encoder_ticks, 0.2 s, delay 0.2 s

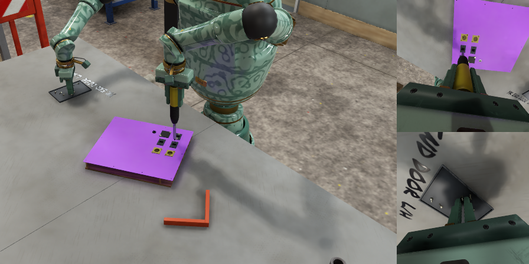R joints 73 65 -92 84 -120 75 -141, 465 -448 15, 0 0 -100, 62 79 0, 8. L joints 129 26 -124 122 125 -71 127, 388 107 210, -1 0 -100, 41 -91 -1, 30. Torso joints 304. Base. Camera 1139 922 972, -57 -53 -63, -71 71 4
2881,2793,999,3008,683,2906,439,8,3512,2342,637,3432,3474,1239,3493,30,304,0,0,2048

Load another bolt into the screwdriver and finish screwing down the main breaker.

2880,2791,999,3005,684,2905,438,0,3513,2341,638,3432,3476,1238,3493,20,304,0,0,2048
